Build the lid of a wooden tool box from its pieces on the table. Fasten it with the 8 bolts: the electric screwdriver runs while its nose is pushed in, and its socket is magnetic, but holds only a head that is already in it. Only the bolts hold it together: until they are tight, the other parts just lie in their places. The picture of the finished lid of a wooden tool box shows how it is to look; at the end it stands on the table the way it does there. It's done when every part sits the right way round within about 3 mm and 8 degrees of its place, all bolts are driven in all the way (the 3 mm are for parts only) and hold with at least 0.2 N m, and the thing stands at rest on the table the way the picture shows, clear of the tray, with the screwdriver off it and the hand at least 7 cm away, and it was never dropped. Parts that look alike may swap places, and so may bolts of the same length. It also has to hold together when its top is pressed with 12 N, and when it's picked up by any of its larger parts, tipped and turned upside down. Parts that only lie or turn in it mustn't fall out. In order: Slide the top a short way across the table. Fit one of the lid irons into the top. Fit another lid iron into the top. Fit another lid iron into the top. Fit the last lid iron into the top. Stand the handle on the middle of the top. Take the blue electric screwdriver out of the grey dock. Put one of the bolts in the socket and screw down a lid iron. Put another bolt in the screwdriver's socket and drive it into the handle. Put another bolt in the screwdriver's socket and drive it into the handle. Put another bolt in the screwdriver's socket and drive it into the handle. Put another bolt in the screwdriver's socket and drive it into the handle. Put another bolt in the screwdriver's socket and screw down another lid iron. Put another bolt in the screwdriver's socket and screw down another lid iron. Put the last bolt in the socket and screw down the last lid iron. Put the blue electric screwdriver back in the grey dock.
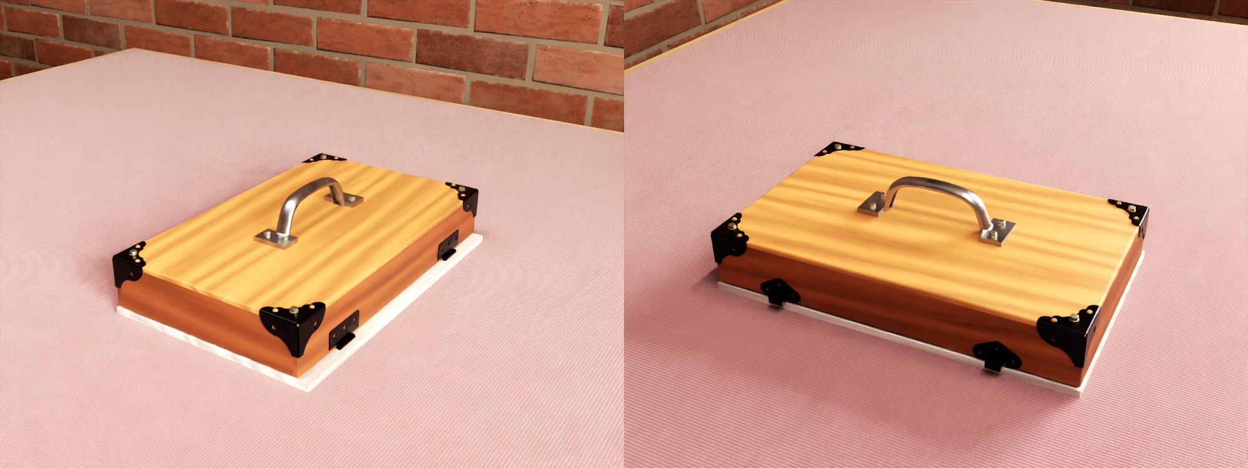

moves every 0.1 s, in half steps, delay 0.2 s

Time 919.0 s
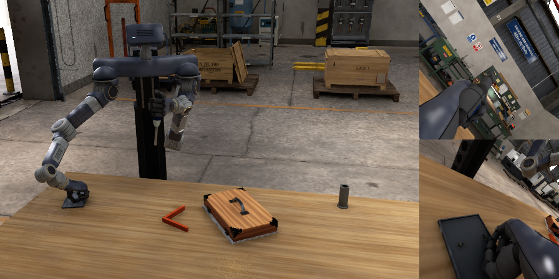C520 R351732677509599508576488564000t518539605i520552607m506544569r490540561l479540555e327663725 L431612665407482467465512593000t564404580i522463573m505465573r489467572l471455576e453687752

Rr500501498
Rm500501498l500501499e542560510
R500500503r500501499
R500494506
R502488504
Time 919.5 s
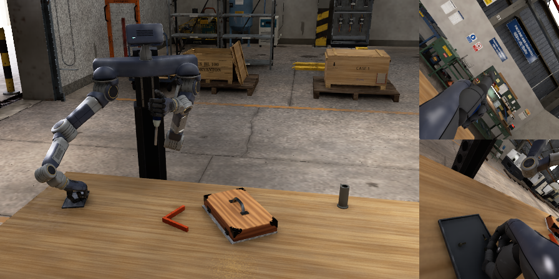C520 R352732677510599508576488564000t518539605i519552607m506544566r490541559l479541553e331670726 L431612665407482467465512593000t564404580i522463573m505465573r489467572l471455576e453688752

R500482503i500497498
R500476503t500504499i500496498m500500499r500501499l500501499
R503470503r500501498l500501498
R503468503i501496498m500500498
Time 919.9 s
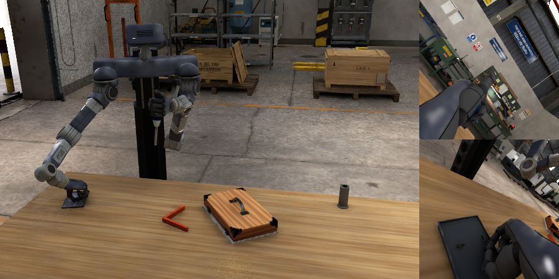C520 R351730677509599508576488564000t518539605i519551607m506545565r490542559l479541553e330671727 L431612665407482467465512593000t564404580i522463573m505465573r489467572l471455576e453688751

R500480503r500501498
R500492503t501504498
hold
hold
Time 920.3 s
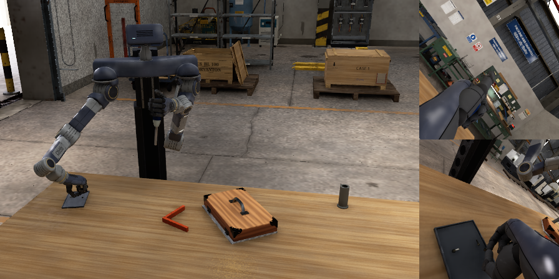C520 R351725677510599508576488564000t518539606i519551608m506545563r490543556l478542551e329670728 L431612665407482467465512593000t564404580i522463573m505465573r489467572l471455576e453688752

hold
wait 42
R503496503
R506484503501502501500
R513472501501504501500
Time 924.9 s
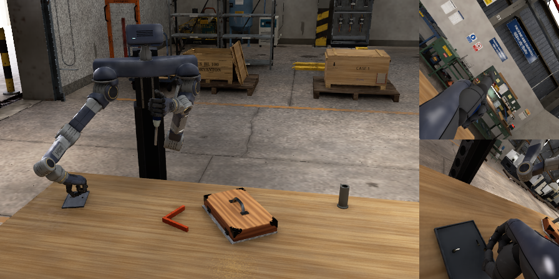C520 R351725677510599508576488564000t518539606i520551608m506545563r490543556l478542551e329670728 L431612665407482467465512593000t564404580i522463573m505465573r489467572l471455576e453688752

R537474498507510501500 L503496505
R561486495513518501500
R580492494517522502500 L504496504
R589490494520526502500t501504497
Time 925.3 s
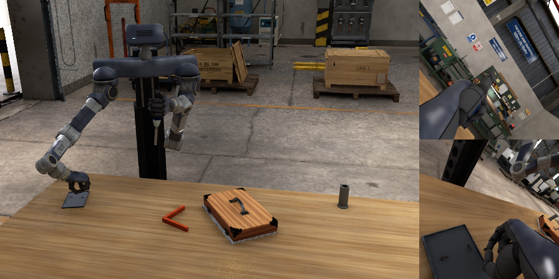C520 R359721676509599513581485557000t518539606i520551608m506545563r490543556l478542551e332671726 L431612665407482467465512593000t564404580i522463573m505465573r489467572l471455576e453688751

R592488496521526500500e533504484
R589486499523526499500i500497498 L502494504
R584484502524526500500
R581484505525524499500 L503496505
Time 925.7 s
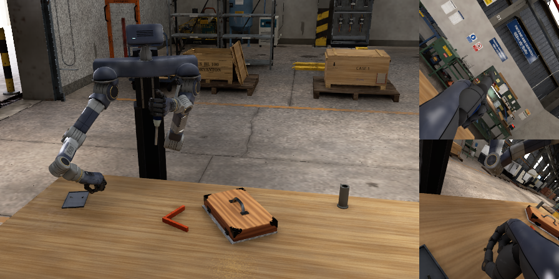C520 R378718675512596527590478537000t518539606i519551608m506545563r490543556l478542551e339672723 L432611665407482467465512593000t564404580i522463573m505465573r489467572l471455576e453687751

R578482505525524499500 L503496505
R574480507528522498500
R570478509528520498500 L502494504
R567478509528520498500
